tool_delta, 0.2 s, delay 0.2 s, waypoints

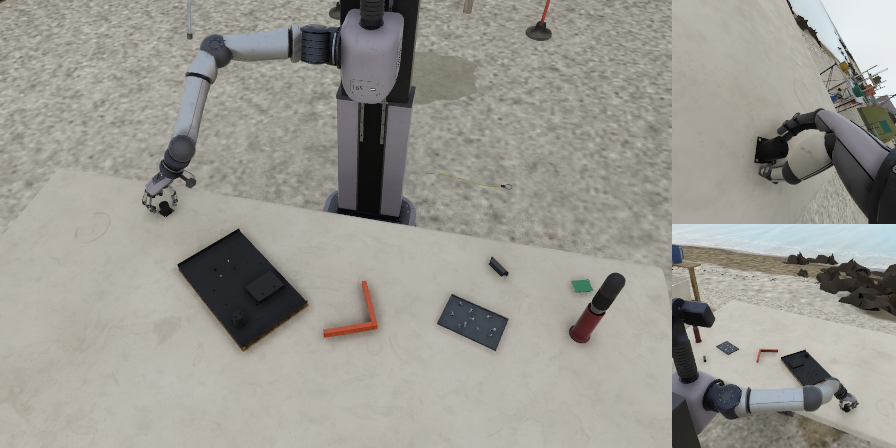R -513 1101 1029, 0 100 0, -94 0 -35, 46, tips 13 10 104, 20 68 105, 5 68 105, -8 34 55. Base. Camera 1125, -1 76 65, 100 1 0

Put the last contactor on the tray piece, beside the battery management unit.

R500500502500500500490t500506500i500495500m500495500r500500500 B500500500
